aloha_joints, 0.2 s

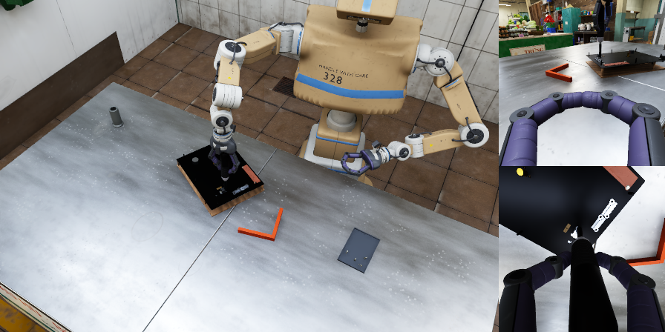R joints 107 29 -109 54 -85 17 34, 509 -359 166, 6 2 -100, 17 99 3, 22, tips 0 -18 144, 0 21 146. L joints 30 45 -93 116 32 0 122, 340 37 106, 57 -82 -3, -82 -57 0, 0, tips 0 6 130, 0 -4 130. Torso joints 450. Base. Camera 1410 -16 1270, -64 -18 -75, -27 96 0
[0.525, 0.782, -1.632, 2.022, 0.563, 0.003, 2.131, 0.00, 0.000, 0.006, 0.130, 0.000, -0.004, 0.130, 1.875, 0.509, -1.905, 0.951, -1.482, 0.298, 0.592, 0.17, 0.000, -0.018, 0.144, 0.000, 0.021, 0.146, 0.450, 0.000, 0.000, 0.000]

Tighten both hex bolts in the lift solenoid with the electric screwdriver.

[0.526, 0.782, -1.632, 2.023, 0.562, 0.001, 2.130, 0.00, 0.000, 0.001, 0.127, 0.000, 0.003, 0.126, 1.859, 0.506, -1.910, 0.945, -1.473, 0.297, 0.591, 0.05, 0.000, 0.008, 0.132, 0.000, -0.021, 0.122, 0.449, 0.000, 0.000, 0.000]
